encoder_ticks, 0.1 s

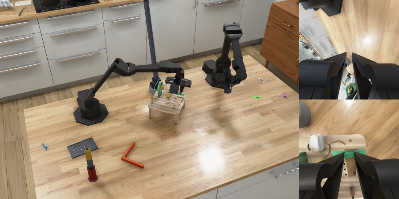R joints 68 38 51 9 87 109, 236 48 137, -11 13 -99, 66 75 2, 17. L joints 17 5 116 31 98 90, 247 304 132, -69 -32 -65, 73 -30 -62, 10. Camera 1589 -671 1310, -73 28 -63, 37 93 -1
2822,2475,2627,2147,3038,3291,17,2243,2105,3372,2401,3163,3070,10

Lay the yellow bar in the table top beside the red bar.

2818,2479,2644,2149,3018,3293,12,2171,2081,3378,2326,3142,2912,10
